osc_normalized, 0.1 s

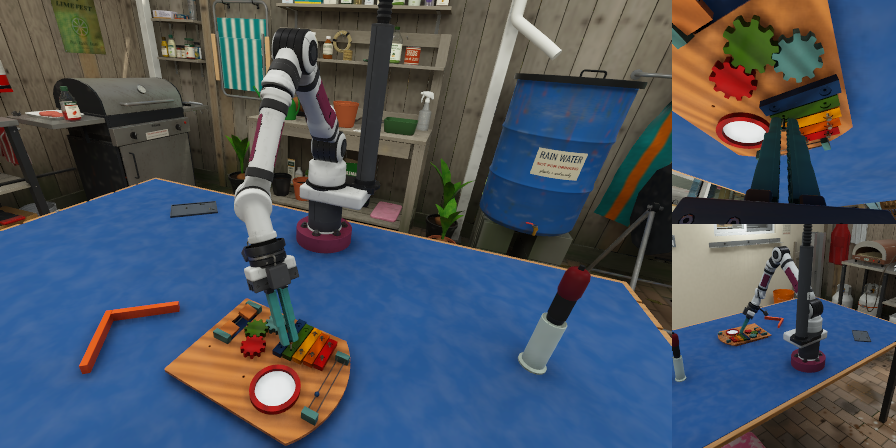R 432 104 53, 22 39 -89, -81 58 5, 6. Camera 786 292 485, -85 -28 -46, -34 94 7

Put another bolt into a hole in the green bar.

[0.000, 0.000, -0.012, 0.000, 0.000, 0.000, 0.99]
